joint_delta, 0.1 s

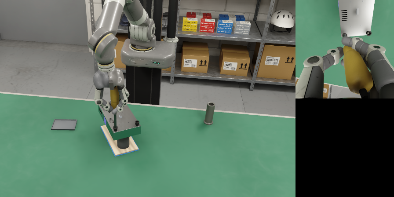R joints 14 39 16 68 -33 92 -141, 705 -34 273, -4 8 -100, -40 91 9, 19, tips 0 -12 175, 30 1 174, 0 30 180, -30 1 173. Torso joints 713. Base. Camera 1739 199 1031, -82 -8 -56, -11 99 3

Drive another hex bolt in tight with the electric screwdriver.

R499500500499499501500485t500518492i500508503m500465486r500501500 B500500500
